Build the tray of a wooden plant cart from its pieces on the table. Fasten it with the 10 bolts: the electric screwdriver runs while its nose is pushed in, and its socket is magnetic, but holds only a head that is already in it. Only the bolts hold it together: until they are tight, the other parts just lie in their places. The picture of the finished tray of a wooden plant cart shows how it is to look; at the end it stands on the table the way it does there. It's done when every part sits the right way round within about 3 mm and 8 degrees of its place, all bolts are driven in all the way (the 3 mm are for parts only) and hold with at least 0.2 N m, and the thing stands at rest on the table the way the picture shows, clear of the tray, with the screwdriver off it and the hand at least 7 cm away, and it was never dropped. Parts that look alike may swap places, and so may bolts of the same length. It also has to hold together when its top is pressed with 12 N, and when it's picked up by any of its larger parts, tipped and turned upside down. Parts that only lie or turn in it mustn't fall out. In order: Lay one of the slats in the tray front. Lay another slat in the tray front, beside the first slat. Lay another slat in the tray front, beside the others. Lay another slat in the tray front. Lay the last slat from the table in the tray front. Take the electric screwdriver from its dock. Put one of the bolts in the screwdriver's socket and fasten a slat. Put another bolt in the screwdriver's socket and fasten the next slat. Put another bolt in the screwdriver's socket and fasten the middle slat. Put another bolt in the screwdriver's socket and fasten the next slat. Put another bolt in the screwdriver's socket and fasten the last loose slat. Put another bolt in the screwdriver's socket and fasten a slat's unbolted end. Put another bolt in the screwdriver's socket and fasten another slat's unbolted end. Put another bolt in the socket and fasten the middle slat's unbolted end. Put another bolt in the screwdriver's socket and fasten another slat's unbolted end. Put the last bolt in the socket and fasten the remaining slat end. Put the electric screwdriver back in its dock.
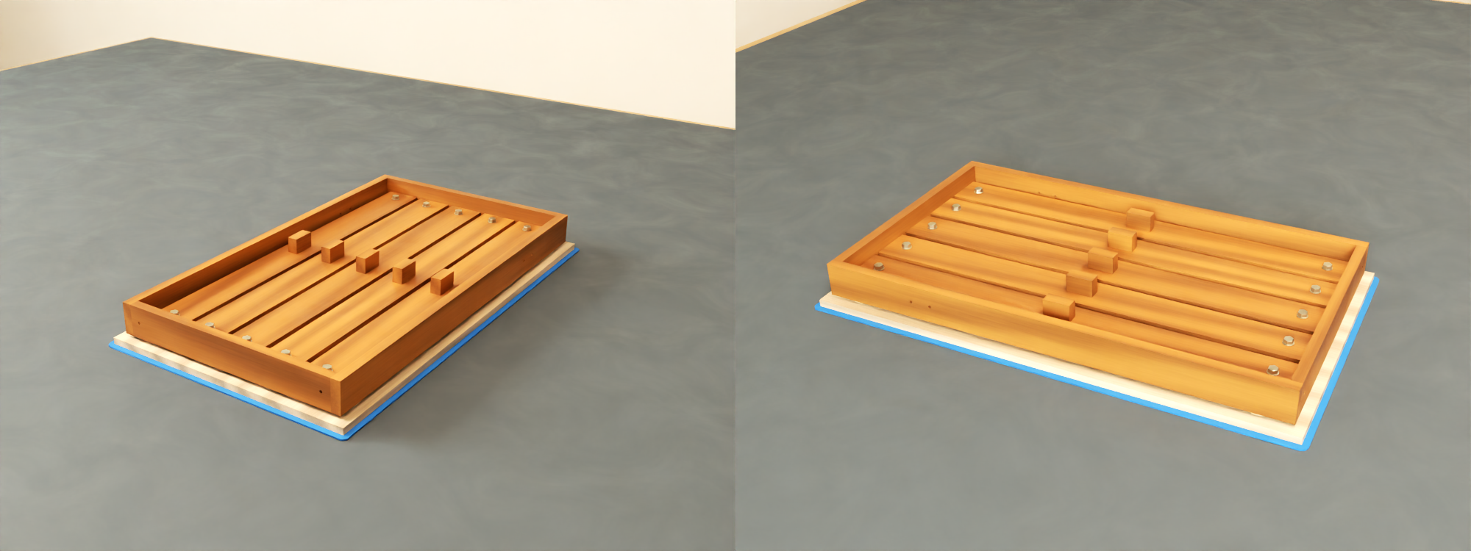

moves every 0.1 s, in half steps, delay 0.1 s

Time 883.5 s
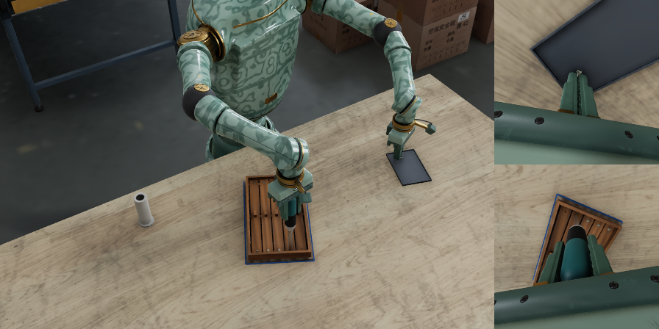C544 R509801515500600500419500442031e453740560 L601842608499600499444499417002e596768678

hold
hold
hold
hold
hold
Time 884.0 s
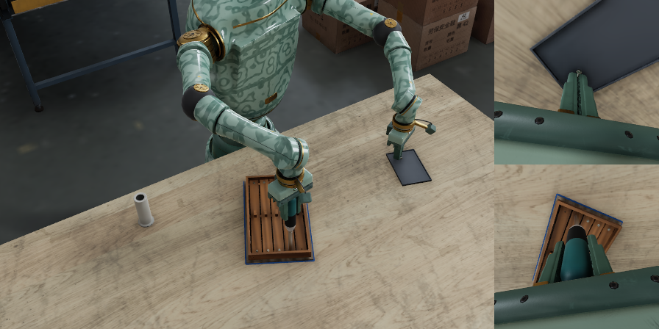C544 R509801515500600499419500441031e452740560 L601842608499600499444499417002e596768678

hold
hold
hold
hold
hold
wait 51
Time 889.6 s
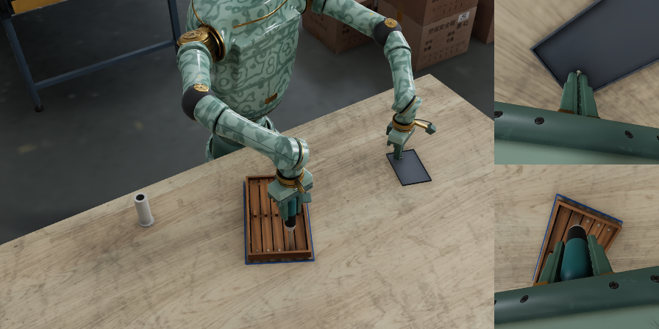C544 R509801515500600499419500441031e452740560 L601842608499600499444499417002e596768678

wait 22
L500500500
R500504500 L500496500
R498500499 L500490500
R499492502 L496478498496502498500
R498484504 L493468497494502495500
R502466510 L485456489486506492500
R508450517 L478448481477510487500
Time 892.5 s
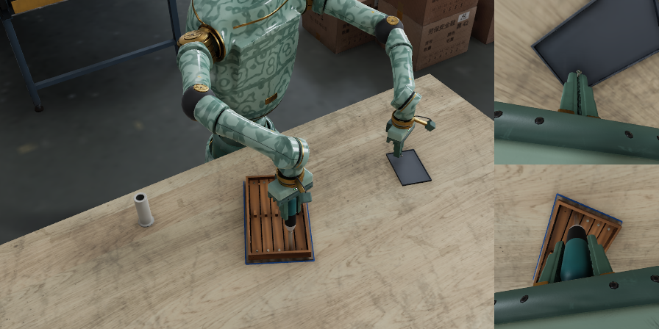C544 R509800515500600500419500441031e452739560 L600838607500600497443498418002e598766680

R520444529 L466446469466516483500
R529448542 L455448460458518477500
R539452555 L440454453455520473500
R547454565 L431464449454520471500e499506497
R554460575 L426476445454518466500
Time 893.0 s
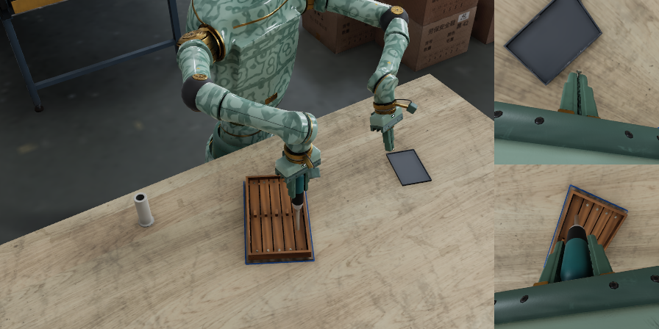C544 R515786524500600500419500441031e453732561 L589824598516592464430485430002e602762687

R554468579e524474511 L424482444455518464500
R553474581 L420486444453518463500
R552476580 L418492448454514462500
R553480581 L420500449455512460500
R556480580 L424504450458510461500
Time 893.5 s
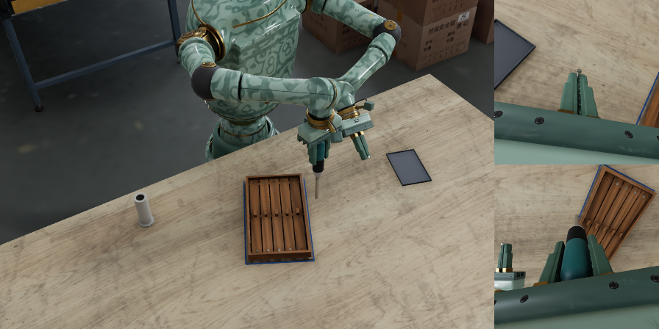C544 R531778545500600500419500441031e461726564 L568820583533559426415486450002e594772679

R556480580 L433508459463508466500
R555480577 L447508467468506468500
R547480567 L464508477478504477500
R536484556 L477508487485502484500
R525486542 L488506497493500492500
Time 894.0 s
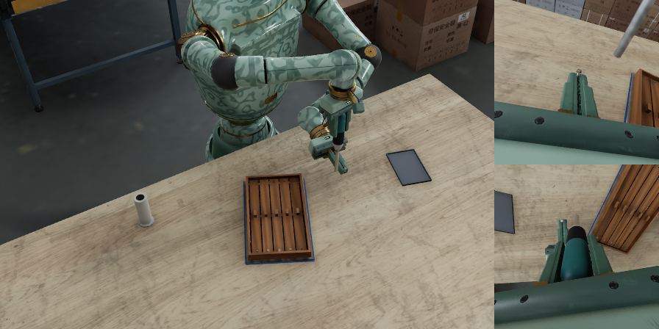C544 R546773566500600500419500442031e474722570 L552821572540522411409497459002e579786670

R516488527
R509492515 L500500500
R502496505
hold
hold
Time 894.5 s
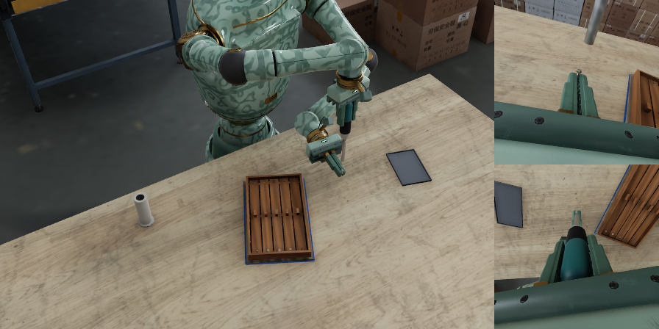C544 R550771572500600500419500441031e478721572 L551822572540517410409499459002e577788669

L499498502
hold
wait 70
R499500502500496500500
R500512500500484500500
R501522498500472500500
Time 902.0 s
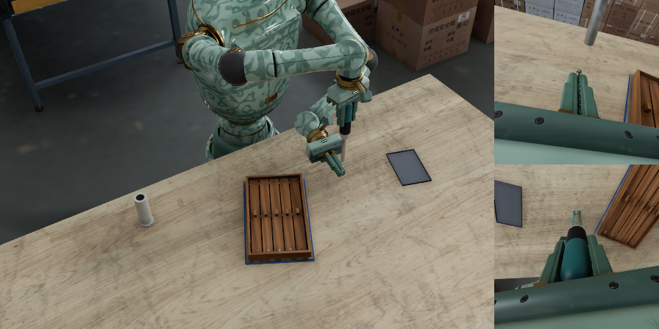C544 R550772572500600500421500439031e478721572 L551822572540518410409499459002e577788669

R501528498500466500500
R500528500500466500500
R498520504500478500500
R498512504501490498500
R499508502
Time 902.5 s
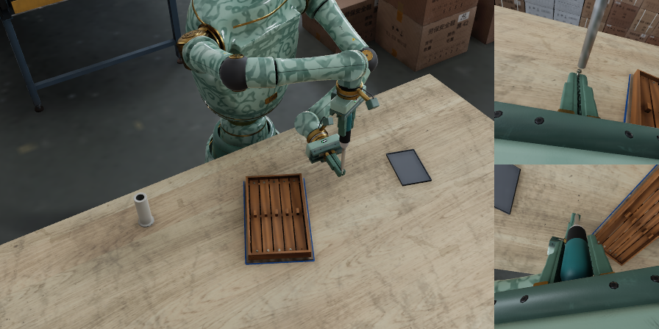C544 R551780572500600500439500421031e478725571 L551822572540518410409499459002e577788669

R499504502500496500500
R501500503500486500500
R501498503500480500500
R499498502500478500500
R499498502501484498500
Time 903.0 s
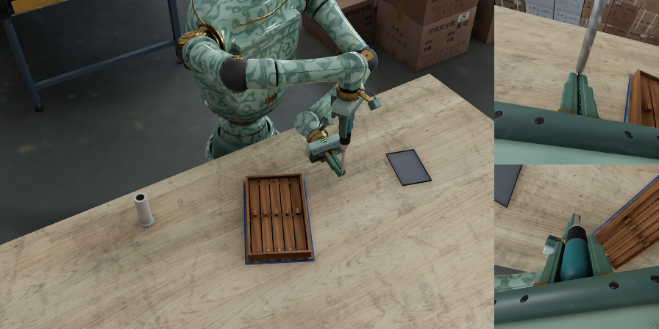C544 R551781572500600500449500414031e478726570 L551822572540518410409499459002e577788669

R499498502501500498500
R499496502500510500500
R499496502500508500500
hold
R499496502
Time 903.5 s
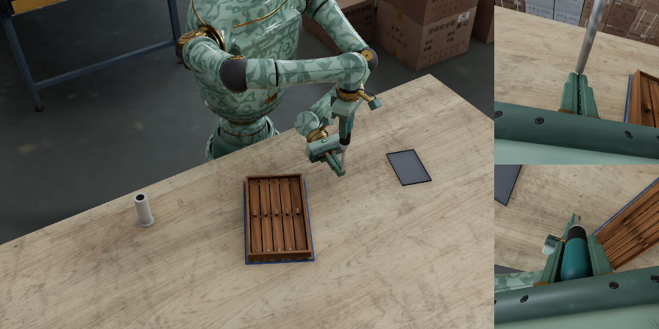C544 R551781572500600500449500414031e478726570 L551822572540517410409499459002e577788669

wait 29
L499500502500500500514
L499500502500500500506
L500498500500500500495
L500498500500500500497
R499496502
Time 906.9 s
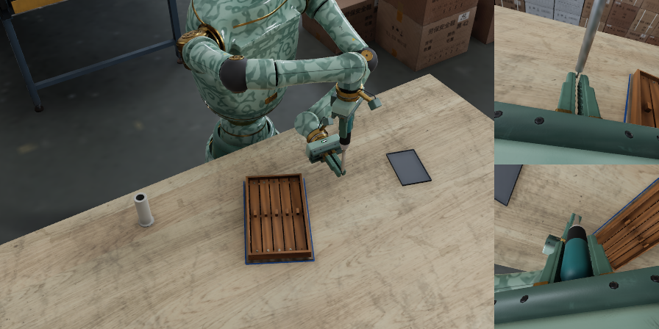C544 R551781572501600500449501414031e478726570 L551822572540518410409499459011e577788669

R499490502
R499482502
R499474502
R499472502
R497478501
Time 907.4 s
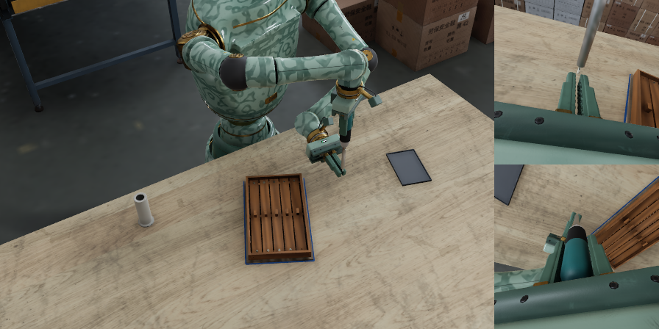C544 R551778572501600500449501414031e478724571 L551822572540518410409499459005e577788669

R500484500
R500490500
hold
hold
hold
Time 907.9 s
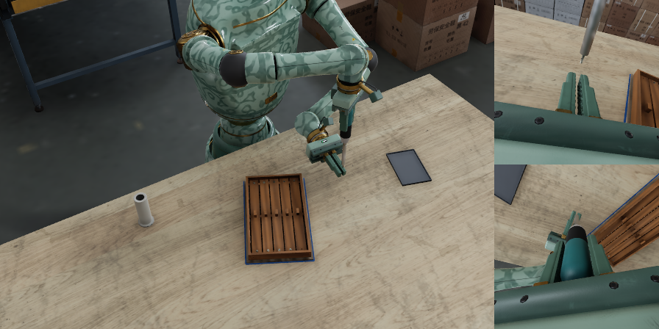C544 R551775572501600500449501414031e478722572 L551822572540518410409499459005e577788669

hold
hold
hold
hold
hold
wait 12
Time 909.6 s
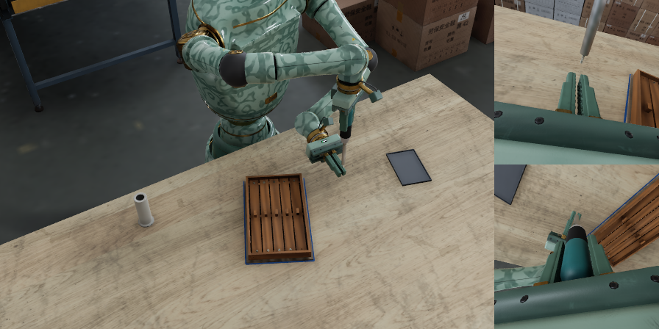C544 R551775572501600500449501414031e478722572 L551822572540518410409499459005e577788669

hold
hold
hold
hold
hold
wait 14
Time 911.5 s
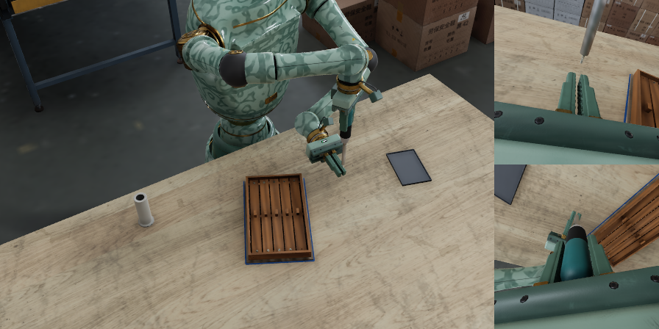C544 R551775572501600500449501414031e478722572 L551822572540518410409499459005e577788669

hold
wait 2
R498498499 L498498504
R493500492 L497496512
R487504481 L499494522502500505500
R477508468 L510492537505498513500e530498522
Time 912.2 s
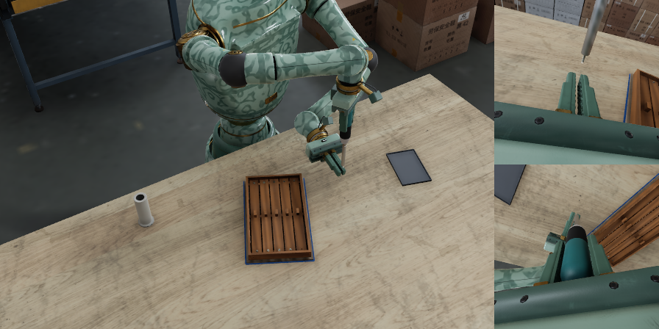C544 R550775571501600500449501414031e477723571 L550822573540518410409499459005e577788669

R469510453 L518488552507496519500
R461516441 L531484562512494527500
R456518432 L540478571515490535500
R452518430 L549476577517488540500e557480568
R451518428 L556478580518486543500
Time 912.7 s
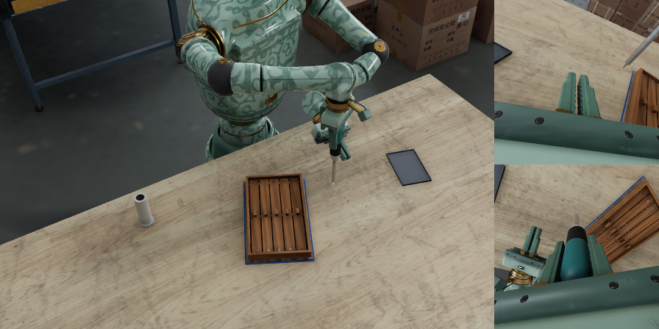C544 R541780557501600500449501414031e469726567 L557819588538535414413483454005e589787681

R452516426 L558478581519482541500
R452516426 L556476580521480542500e546462573
R452516426 L555474582521478540500
R454518427 L555476582522476538507
R456518427 L558474581522476538500
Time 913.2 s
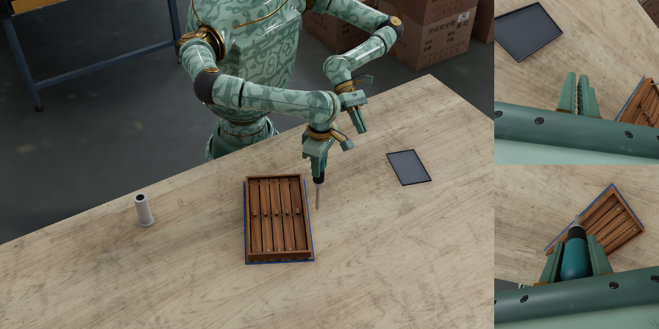C544 R528785536501600501449501414031e460730563 L572812610532563429433462436005e603778702

R458516433 L558472581523474537537
R463514442 L556470585526472536500
R470512454 L555468586526470534500
R478508466 L557466587525468531500
R486504478 L559468588526466529500
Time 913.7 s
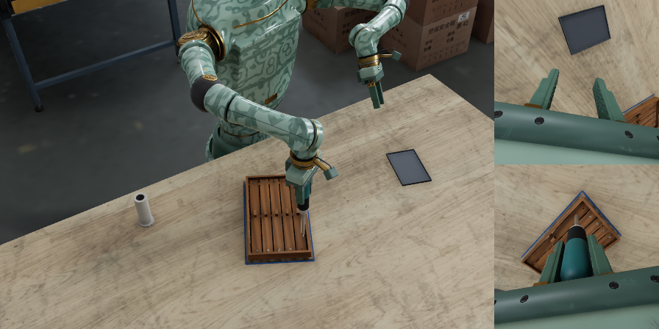C544 R517791519501600501449501414031e459734562 L588804632521586453466461415050e610763722

R493500490 L557468587529466528500
L557468587530466527500
L557468587529466524500
L553470583528466521500
L543472570525470518500
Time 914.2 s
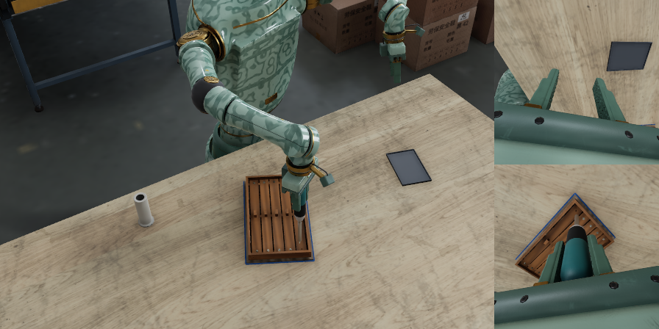C544 R515792515501600500449501414031e459735562 L603796656508598481502481402050e609752738

L534476555523476513500
L524484539518484508500
L515490524511490505500
L508494512505494502500
L502498505
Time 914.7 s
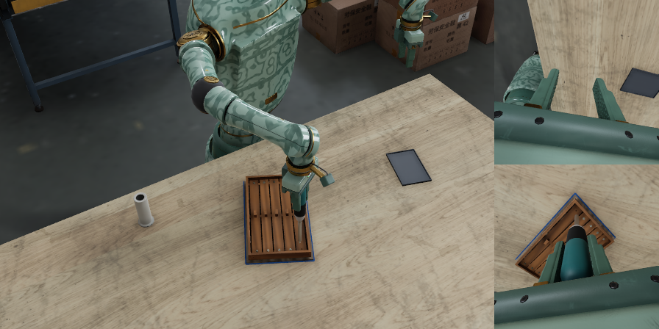C544 R515792515501600500449501414031e459735562 L612790669499600499522499403050e608747741

hold
hold
hold
hold
hold
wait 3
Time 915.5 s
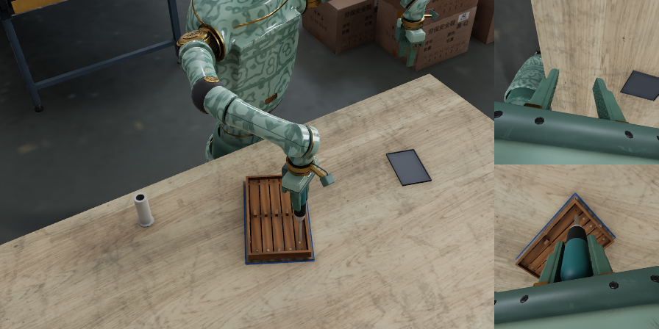C544 R515792515501600500449501414031e459735562 L612790669499600500524500403050e608747741

hold
hold
hold
hold
hold
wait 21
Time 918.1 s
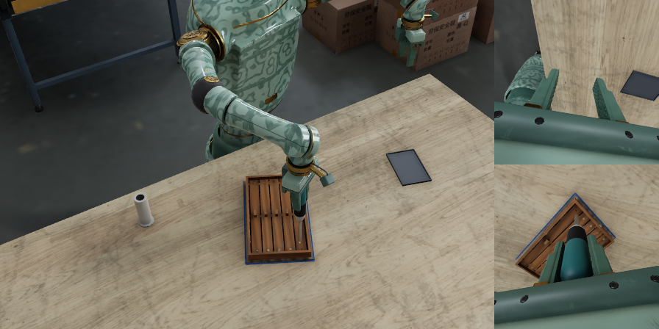C544 R515792515501600500449501414031e459735562 L612790669499600500524500403050e608747741

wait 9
R500500500
R503510499
R505520498
R505520498
R503514499
R502510501
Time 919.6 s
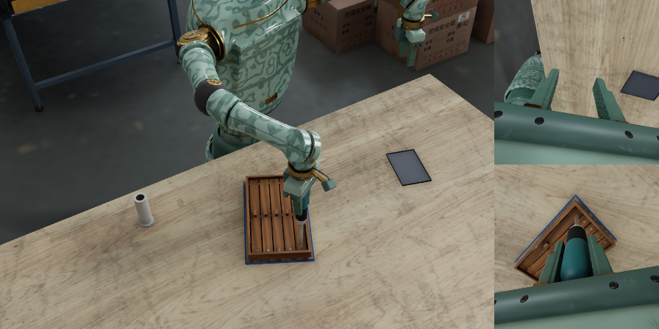C544 R516796515501600500449501414031e461737561 L612790669499600500524500403050e608747741

R501504503
R499500502
hold
hold
hold
hold
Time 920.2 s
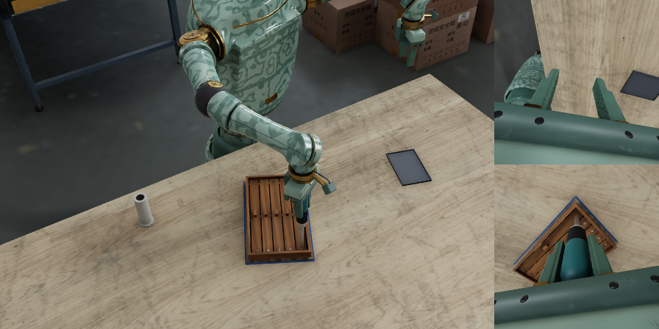C544 R516798515501600500449500414031e461738561 L612790669499600500524500403050e608747741

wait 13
R499498502
R499502502
R497508501
R497510501
R497510501
R497510501
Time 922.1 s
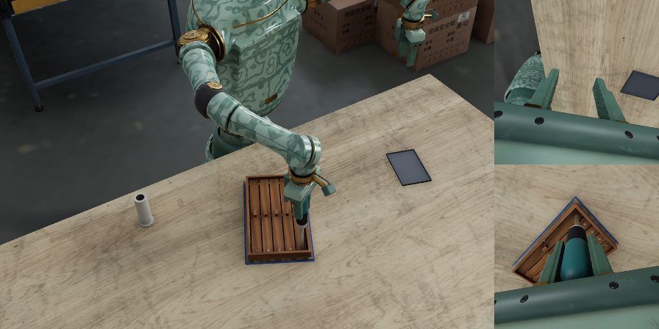C544 R516799515501600500449500414031e461739561 L612790669499600500524500403050e608747741

hold
R500508500
hold
hold
hold
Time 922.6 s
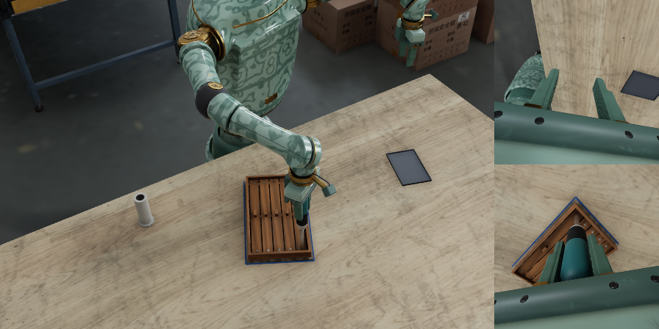C544 R517800515501600500449500414031e461740561 L612790669499600500524500403050e608747741

hold
R498506499
hold
R500506500
hold
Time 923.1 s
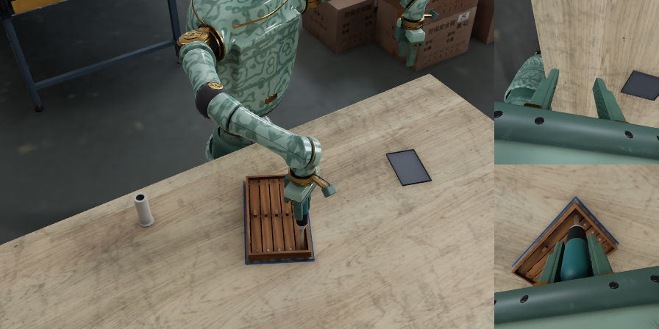C544 R516800515501600500449501414031e461740561 L612790669499600500524500403050e608747741

R499506502
hold
hold
hold
hold
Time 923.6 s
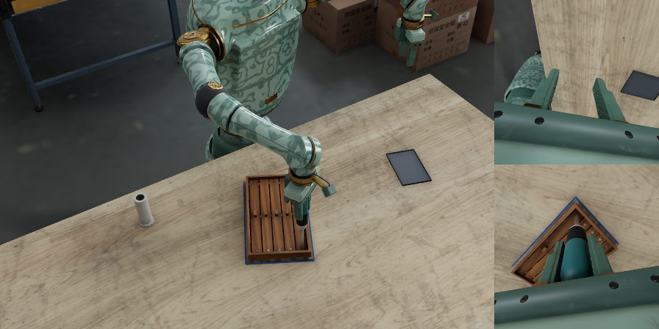C544 R517800515501600500449500414031e461740561 L612790669499600500524500403050e608747741

R497506501
hold
R498506499
R500508500
hold
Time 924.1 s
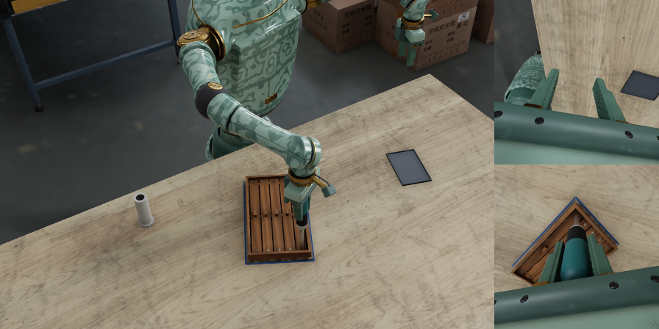C544 R516800515501600500449500414031e461740561 L612790669499600500524500403050e608747741

hold
hold
hold
hold
R500506500
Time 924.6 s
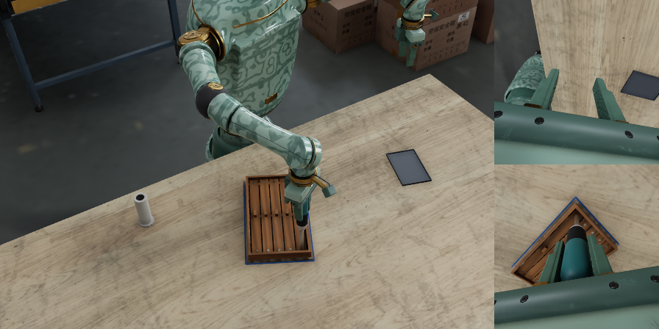C544 R517801515501600500449500414031e461740561 L612790669499600500524500403050e608747741

hold
R498506499
R500506500
hold
R499506502
